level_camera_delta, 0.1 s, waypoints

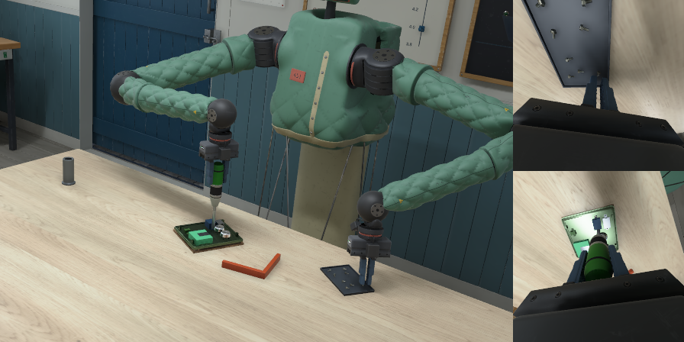R -55 712 1806, 0 100 0, 86 0 50, 36. L 387 872 1548, 2 98 -20, 100 0 9, 8. Base. Camera 898, 3 35 94, 100 -9 0

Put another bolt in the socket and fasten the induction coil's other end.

R500500500500500500490 L500500500501500500501 B500500500
